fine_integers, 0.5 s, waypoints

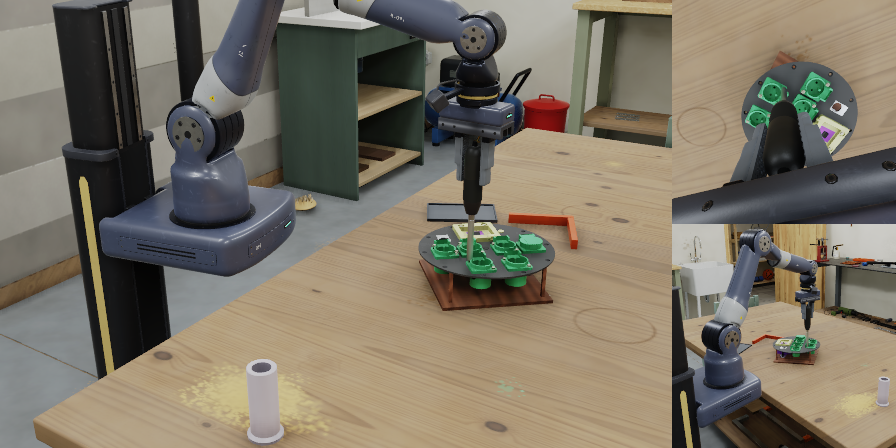R 564 -2 225, 0 1 -100, -97 26 0, 31. Base. Camera 859 -1240 652, -37 85 -38, 92 39 -2
56433,-179,22512,-19116,24894,115,3121,0,0,0

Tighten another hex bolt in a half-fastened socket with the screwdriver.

56332,-180,21761,-19120,24914,86,0,2,-16,0
